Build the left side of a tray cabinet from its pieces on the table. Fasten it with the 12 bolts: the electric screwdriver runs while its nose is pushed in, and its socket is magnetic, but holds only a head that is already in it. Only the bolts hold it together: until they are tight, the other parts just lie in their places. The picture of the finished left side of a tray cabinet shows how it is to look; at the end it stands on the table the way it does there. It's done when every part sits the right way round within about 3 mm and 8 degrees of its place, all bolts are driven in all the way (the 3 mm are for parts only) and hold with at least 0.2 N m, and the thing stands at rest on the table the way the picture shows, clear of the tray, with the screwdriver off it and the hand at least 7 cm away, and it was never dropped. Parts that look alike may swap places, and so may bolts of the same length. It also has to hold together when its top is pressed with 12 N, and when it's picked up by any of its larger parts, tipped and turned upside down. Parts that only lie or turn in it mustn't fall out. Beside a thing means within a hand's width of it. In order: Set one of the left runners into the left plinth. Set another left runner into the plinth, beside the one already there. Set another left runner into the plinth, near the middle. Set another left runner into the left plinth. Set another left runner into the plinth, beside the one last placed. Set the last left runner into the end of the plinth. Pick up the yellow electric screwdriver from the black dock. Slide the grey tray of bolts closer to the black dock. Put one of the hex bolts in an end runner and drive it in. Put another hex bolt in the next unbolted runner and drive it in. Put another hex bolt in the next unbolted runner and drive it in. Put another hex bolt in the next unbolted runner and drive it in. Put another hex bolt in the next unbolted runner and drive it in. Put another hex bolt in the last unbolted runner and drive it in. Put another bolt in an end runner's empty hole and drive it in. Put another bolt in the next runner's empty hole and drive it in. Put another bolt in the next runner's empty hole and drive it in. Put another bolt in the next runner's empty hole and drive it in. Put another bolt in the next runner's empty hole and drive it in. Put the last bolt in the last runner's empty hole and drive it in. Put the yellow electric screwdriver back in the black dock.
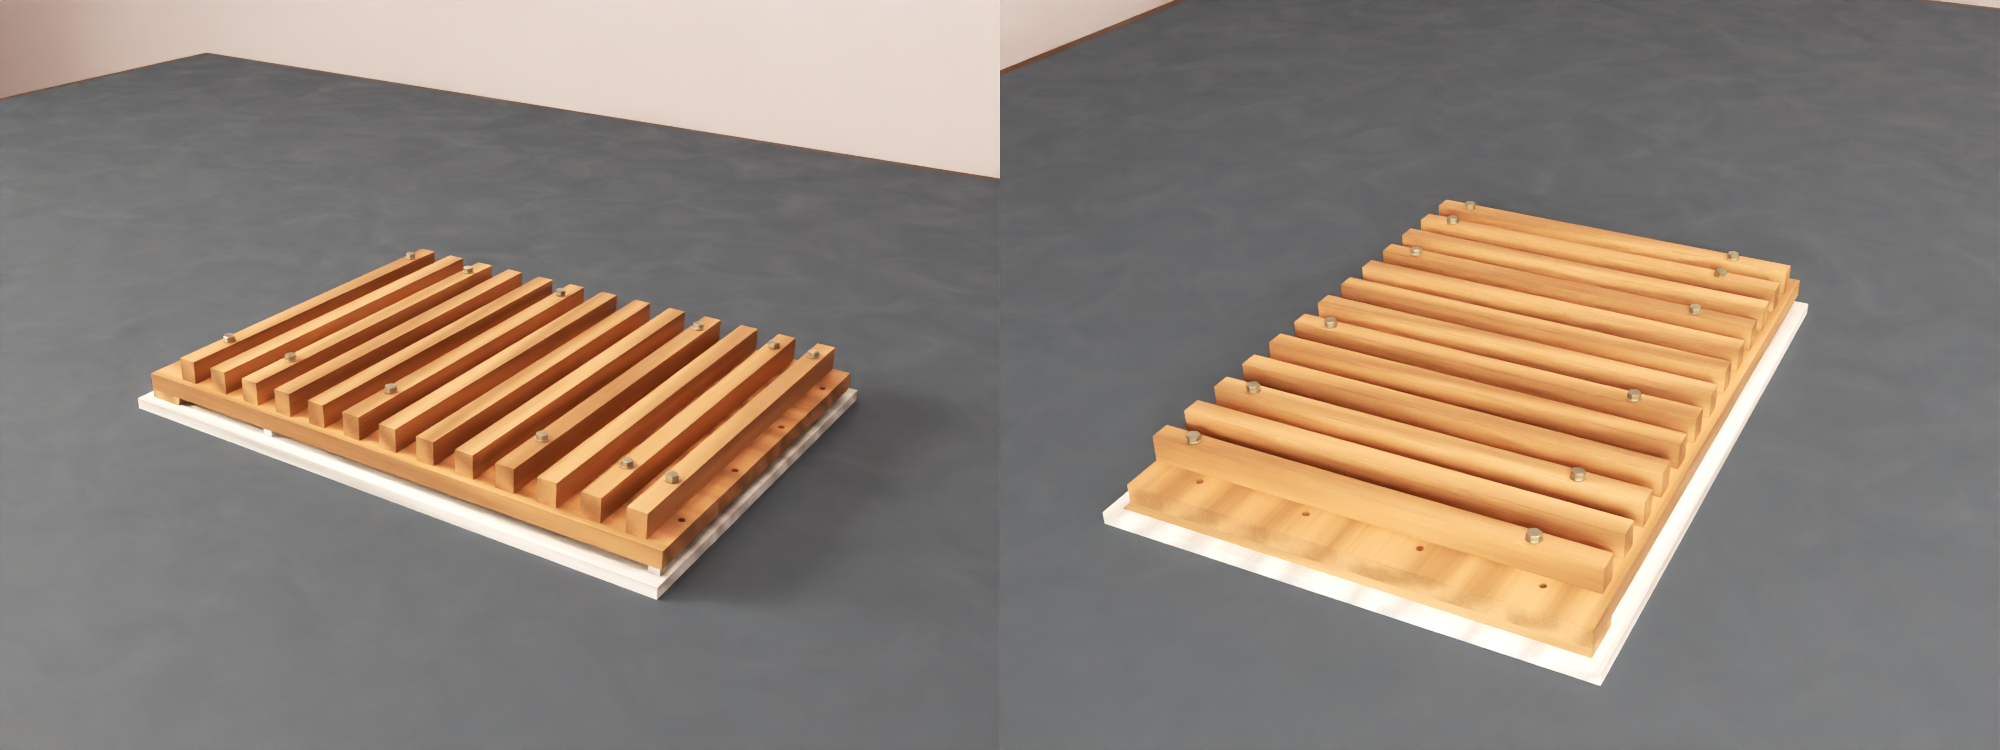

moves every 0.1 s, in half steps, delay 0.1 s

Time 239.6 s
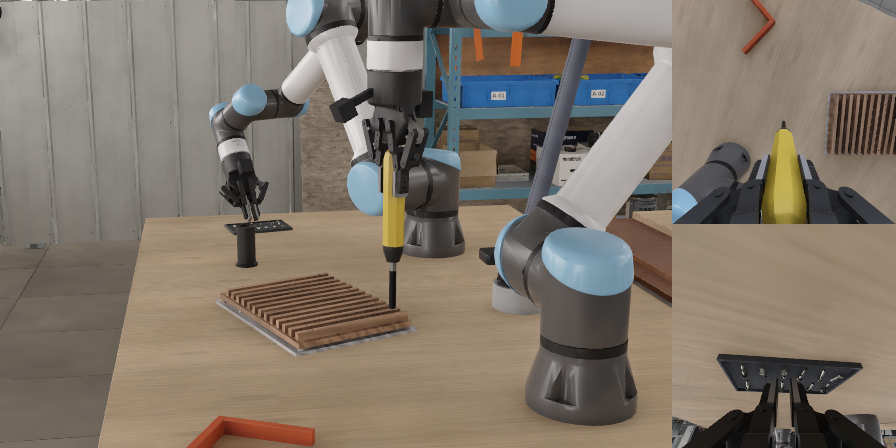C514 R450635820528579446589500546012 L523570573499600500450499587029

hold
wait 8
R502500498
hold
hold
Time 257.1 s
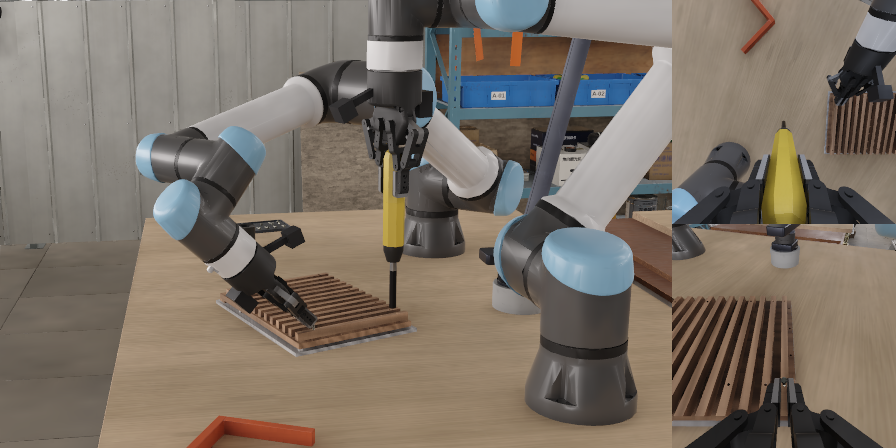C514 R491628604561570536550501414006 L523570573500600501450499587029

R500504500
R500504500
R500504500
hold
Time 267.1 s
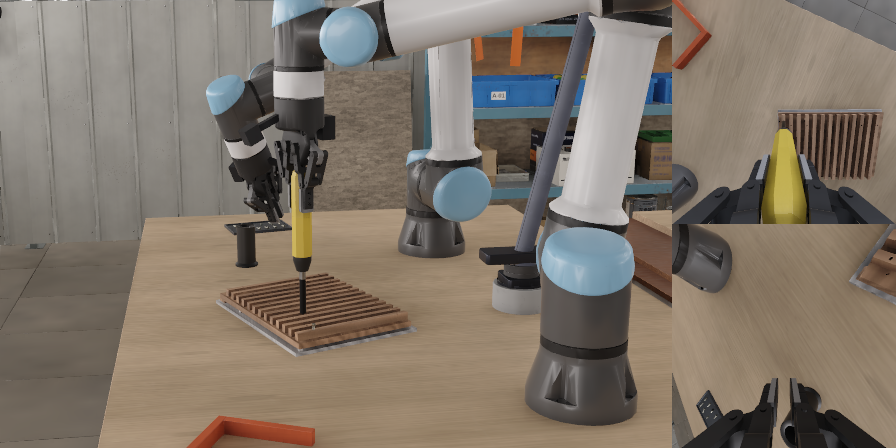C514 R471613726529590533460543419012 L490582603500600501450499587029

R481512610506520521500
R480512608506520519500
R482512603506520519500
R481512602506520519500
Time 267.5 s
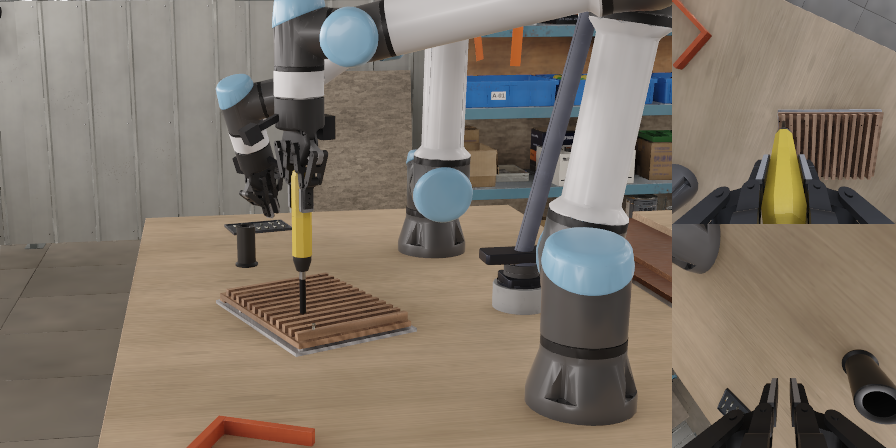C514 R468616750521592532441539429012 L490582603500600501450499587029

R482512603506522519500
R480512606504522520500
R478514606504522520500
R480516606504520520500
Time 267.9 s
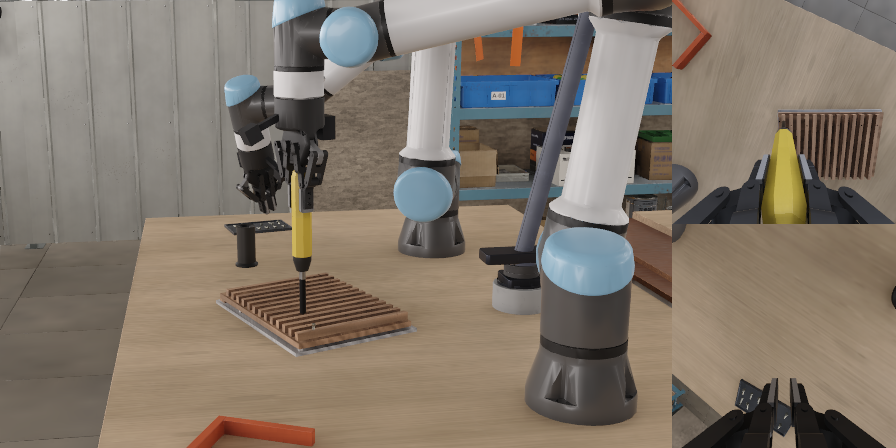C514 R464619772514594532426531441012 L490582603500600500450499587029

R480516608504520520500
R482516605503522518500
R480516608501522518500
R481512610502522520500
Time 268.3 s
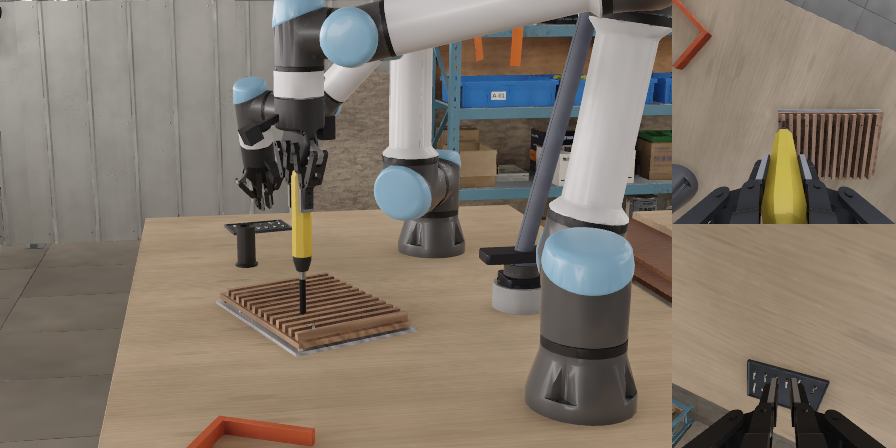C514 R460623795507595531413521455012 L490582603500600500450499587029

R479512610502522520500
R478514606501520518500
R480512598499518516500
R482508587499516515500
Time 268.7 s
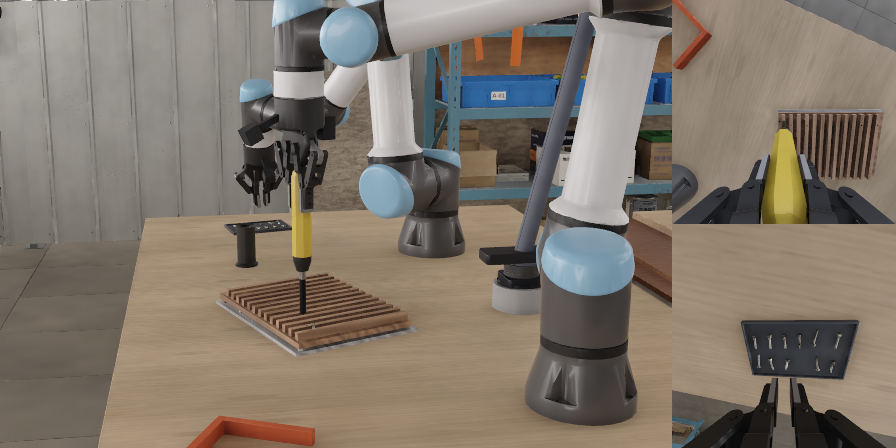C514 R457626819499595531405509470012 L490582603500600500450499587029

R485504560500512512500
R489502537502508508500
R492500520
hold
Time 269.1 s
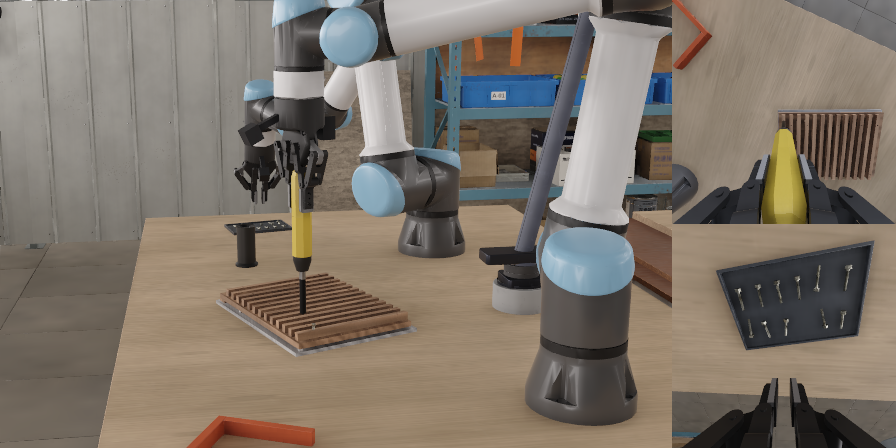C514 R454627833495595530402501480012 L490582603500600500450500587029

hold
hold
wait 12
L502500502
L507504503
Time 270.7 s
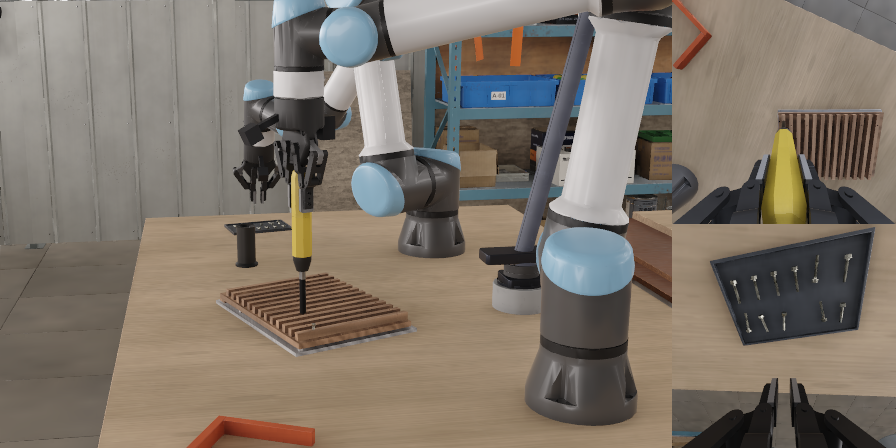C514 R454627834494595531402500480012 L490582603500600500450500587029

L507504505
L507504505
L507504505
L509504504
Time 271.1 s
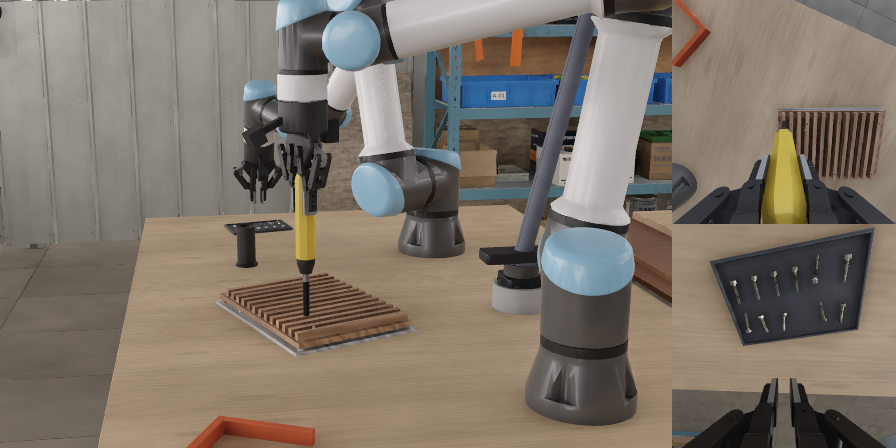C514 R454627834494595531402500480012 L491583604500600500450500587029

L509504504
L507504503
L505504503
L505504503
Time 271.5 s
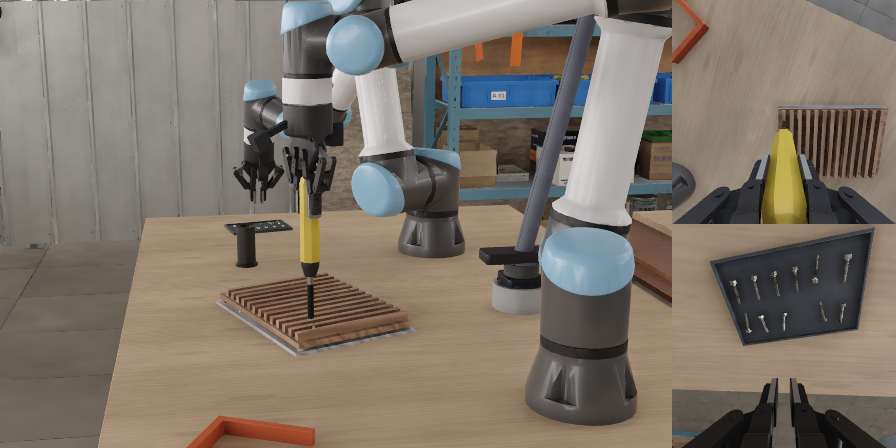C514 R454627834494595531402500480012 L493585605500600500450500587029

L502506502
L502504500
hold
L500498500
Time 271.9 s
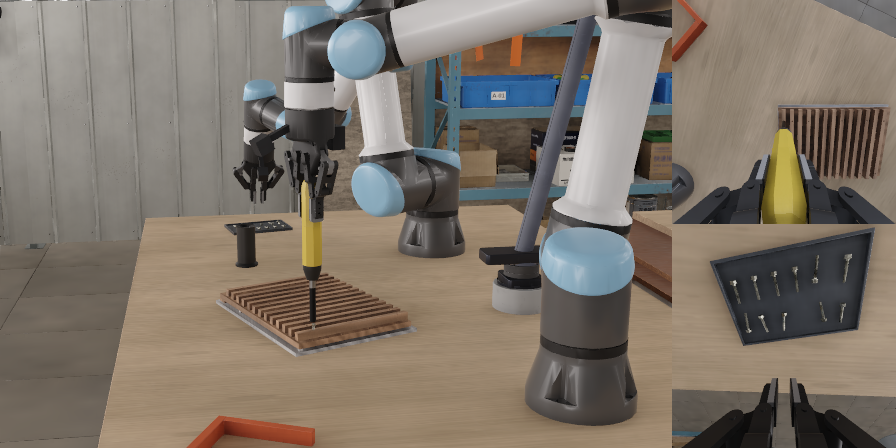C514 R454627834494595531402500480012 L493586605500600500450500587029

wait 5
L502498500
hold
hold
hold
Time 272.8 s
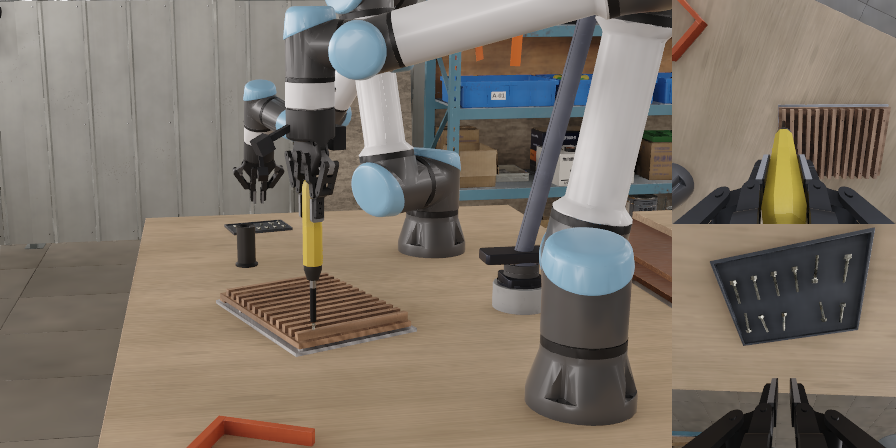C514 R454627834494595531402500480012 L494586605500600500450500587029

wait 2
L500500500
L500502500
L500504500
L500504500
L500502500
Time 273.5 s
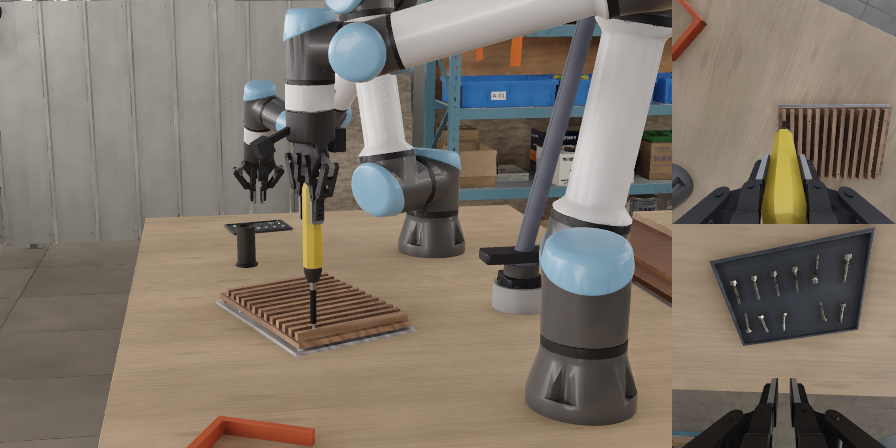C514 R454627834494595531402500480012 L494587605500600500450500587029

L500502500
L500502500
L500502500
L500502500
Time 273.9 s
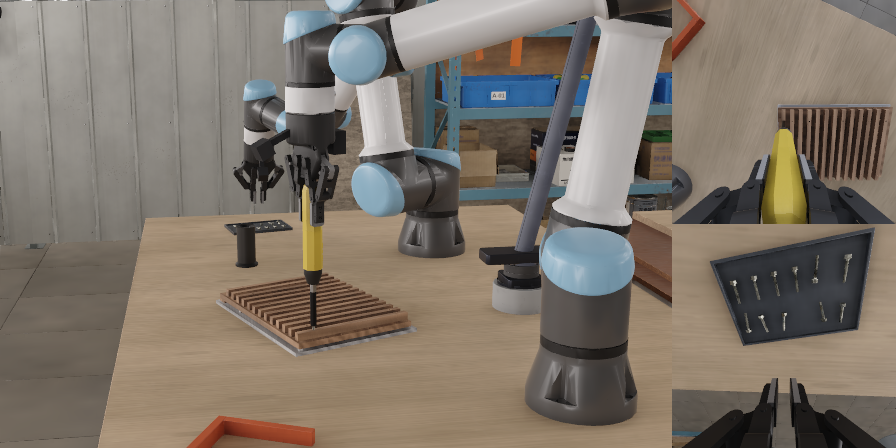C514 R454627834494595531402500480012 L494588605500600501450499587029

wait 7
L500504500
L500506500
hold
hold
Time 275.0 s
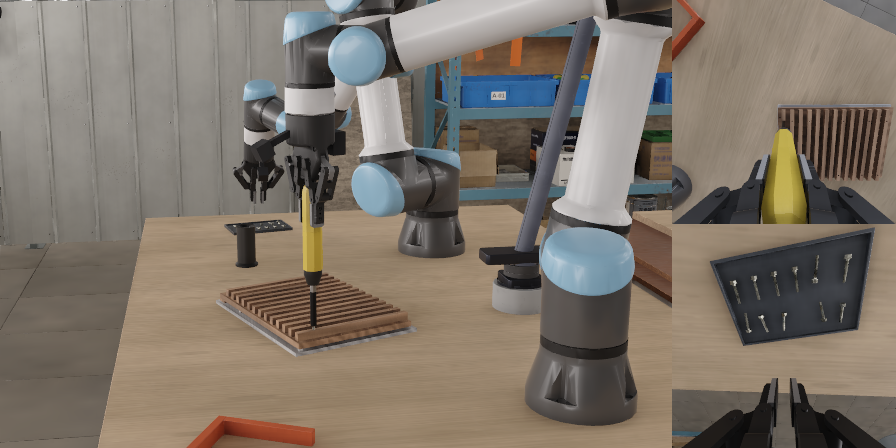C514 R454627834494595531402500480012 L494588605500600500450500587029

L500504500
hold
L500506498
hold
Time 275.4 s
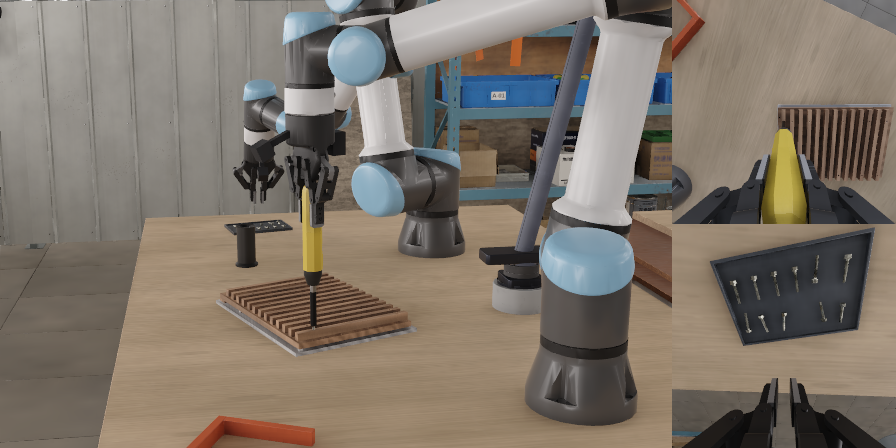C514 R454627834494595531402500480012 L494588605500600500450500587029

L500504500
L500504500498500500500
hold
hold
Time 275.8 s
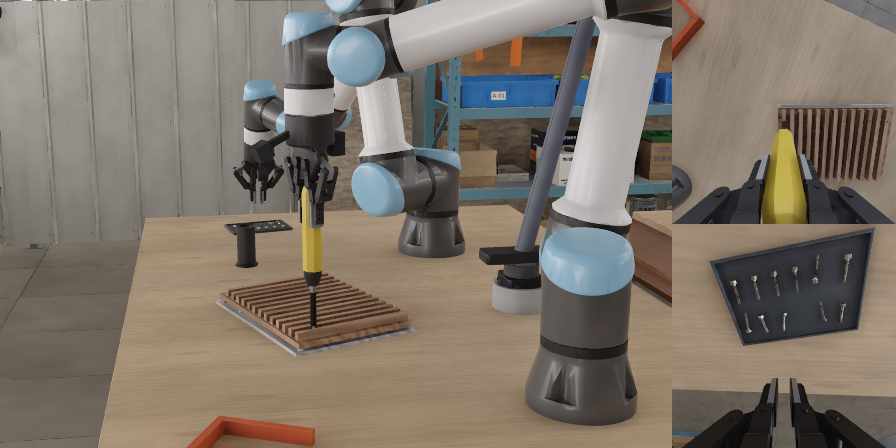C514 R454627834494595531402500480012 L493588605500600501450500587029

hold
L502506500
hold
hold
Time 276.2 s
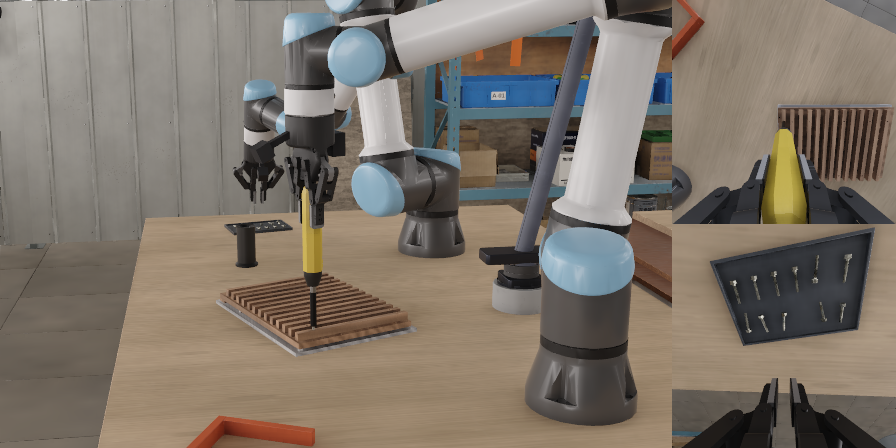C514 R454627834494595531402500480012 L494589605500600500450500587029

hold
hold
hold
hold
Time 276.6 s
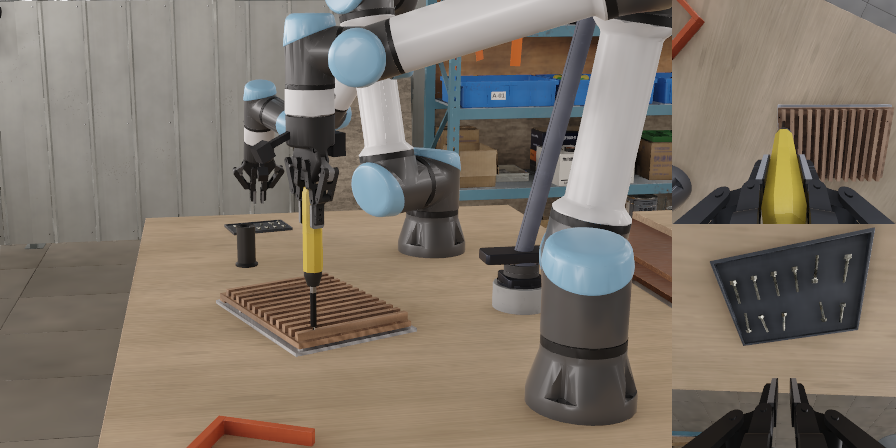C514 R454627834494595531402500480012 L494589605500600500450500587029

hold
hold
hold
hold
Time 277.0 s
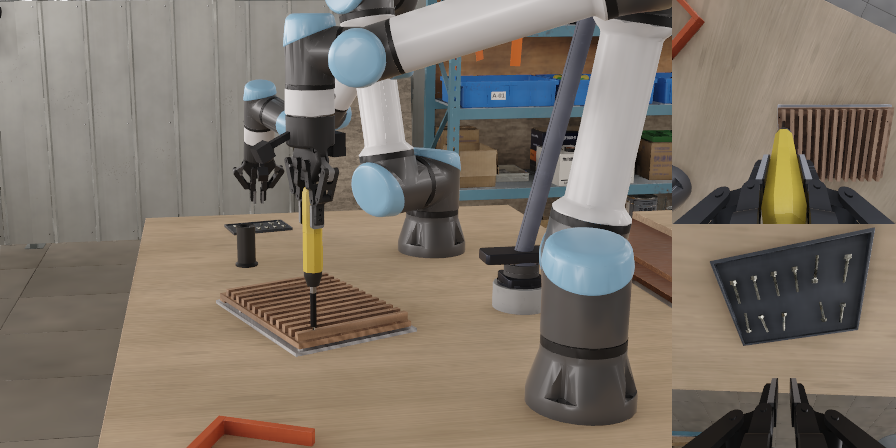C514 R454627834494595531402500480012 L494589605500600500450500587029

hold
L500506500
hold
hold
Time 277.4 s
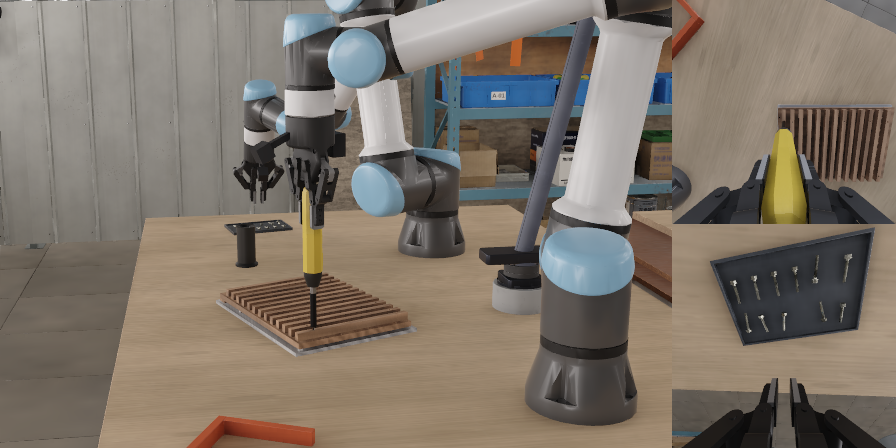C514 R454627834494595531402500480012 L494589605500600500450500587029

hold
hold
hold
hold
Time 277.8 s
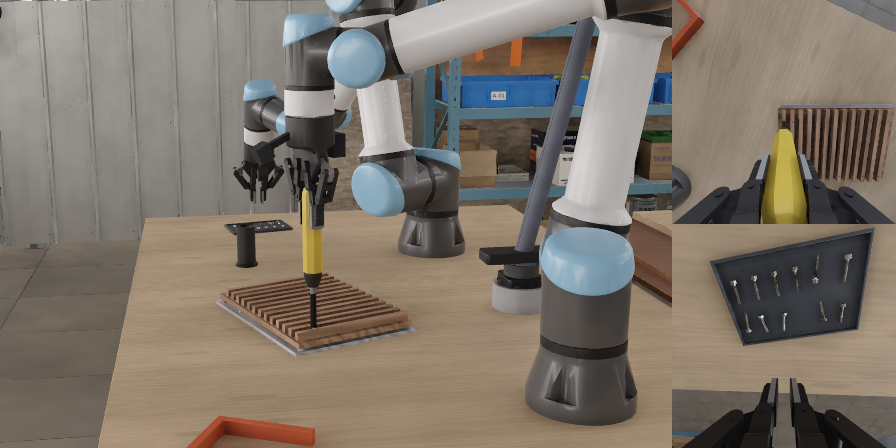C514 R454627834494595531402500480012 L494589606500600500450500587029

hold
hold
L500506498
hold
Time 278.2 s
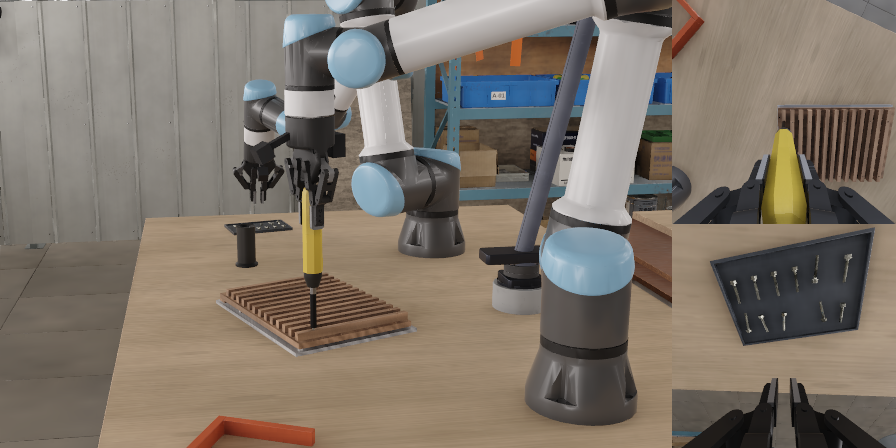C514 R454627834494595531402500480012 L494589605500600500450500587029

hold
hold
hold
hold
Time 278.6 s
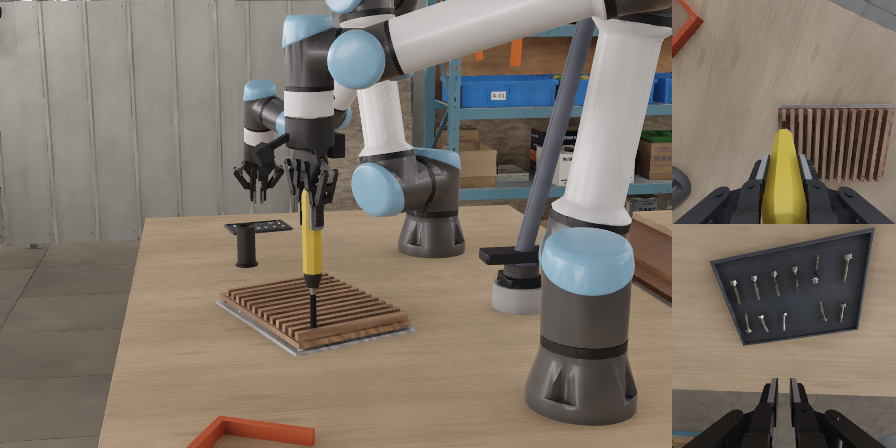C514 R454627834494595531402500480012 L493589605500600501450500587029

hold
L500506500
hold
hold
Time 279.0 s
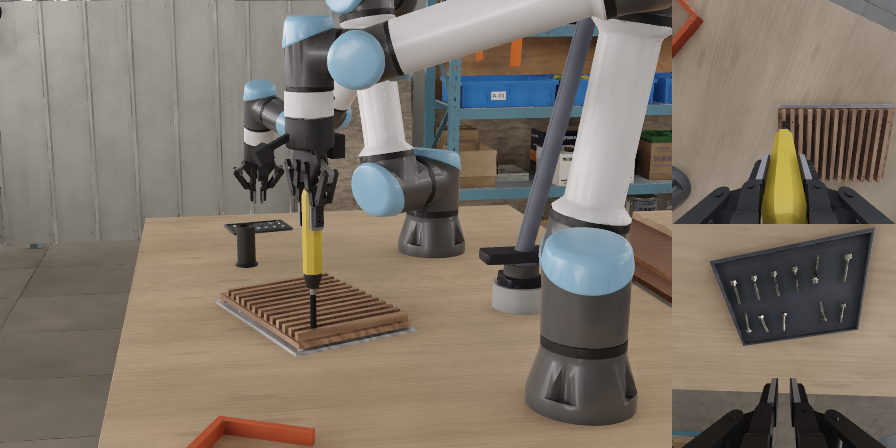C514 R454627834494595531402500480012 L493589605500600500450500587029

hold
hold
hold
hold
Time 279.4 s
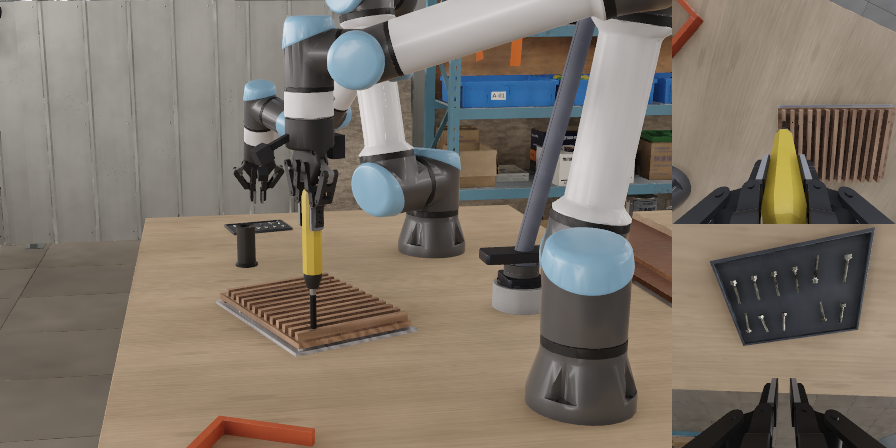C514 R454627834494595531402500480012 L493589605500600500450500587029

hold
hold
hold
L502506500
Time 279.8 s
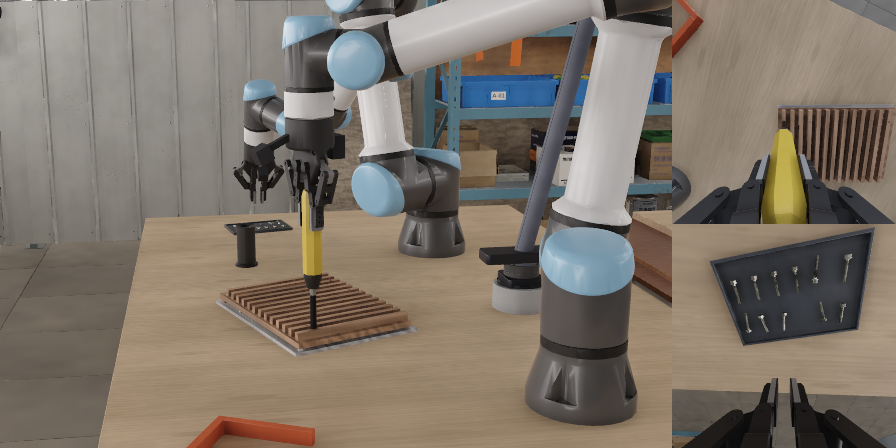C514 R454627834494595531402500480012 L493590605500600500450500587029

hold
L500504500
hold
hold
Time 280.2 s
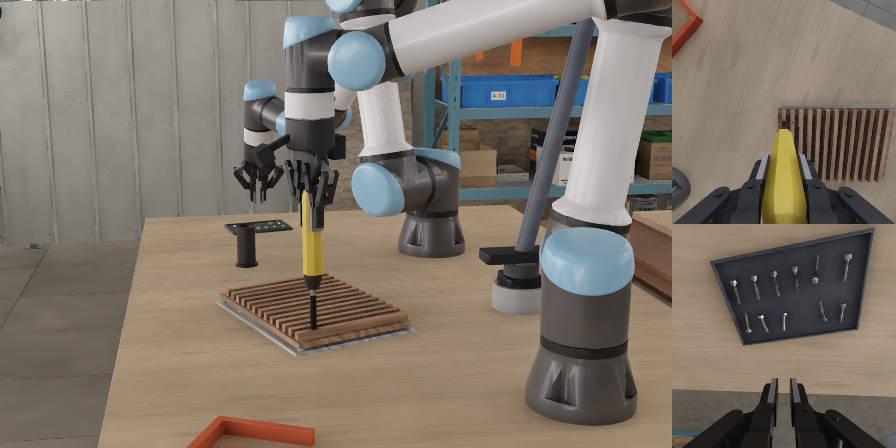C514 R454627834494595531402500480012 L493590606500600500450500587029

hold
hold
L500506498
hold
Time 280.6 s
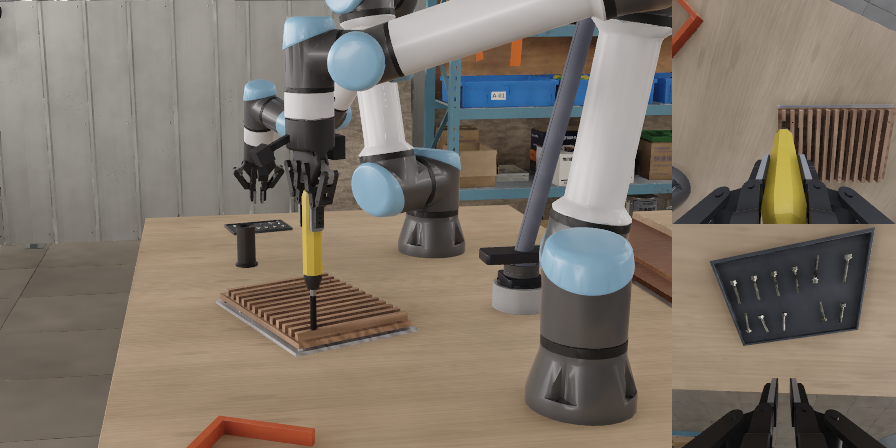C514 R454627834494595531402500480012 L493590606500600500450500587029

hold
hold
hold
hold
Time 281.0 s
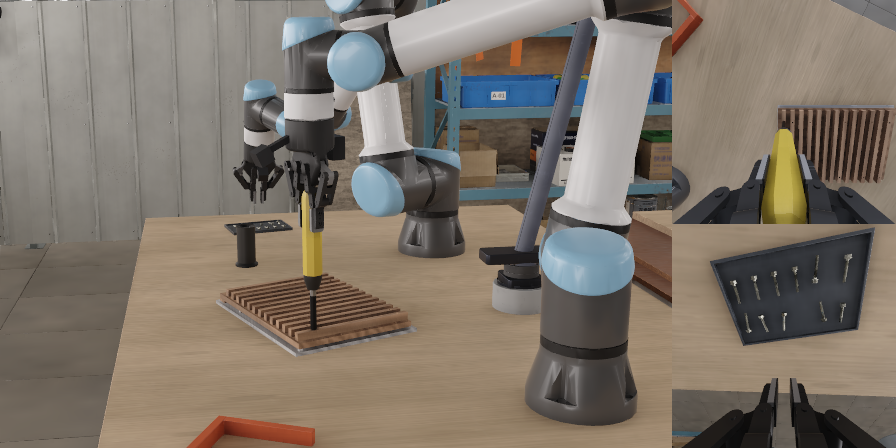C514 R454627834494595531402500480012 L493590605500600501450500587029

hold
hold
hold
L500506500
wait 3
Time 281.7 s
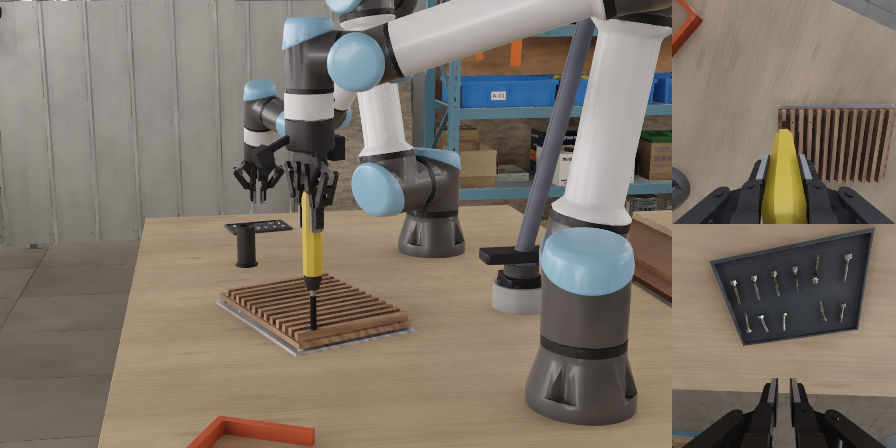C514 R454627834494595531402500480012 L493590605500600500450500587029

hold
hold
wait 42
L502504500
R501502496504500501500 L500486498
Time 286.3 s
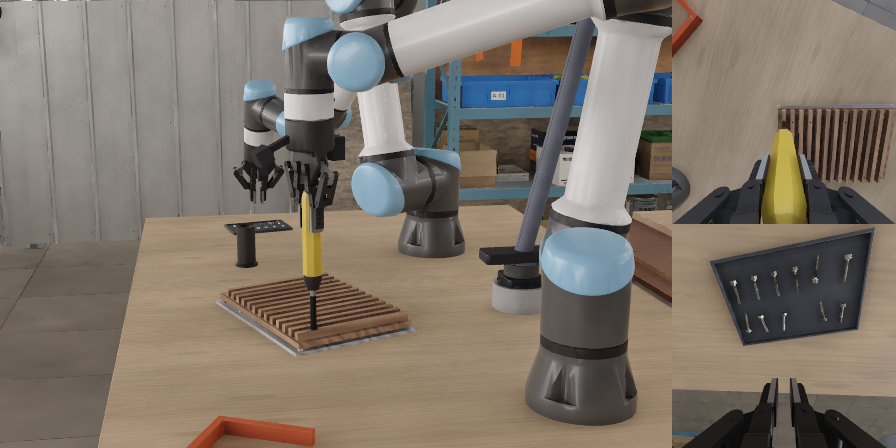C514 R454627834494595531402500480012 L493590605500600500450500587029

R504506487509500502500 L500462498
R507510472517500503500 L500456498
R510512459525502505500 L500462502
R511518451532502508500 L504478497
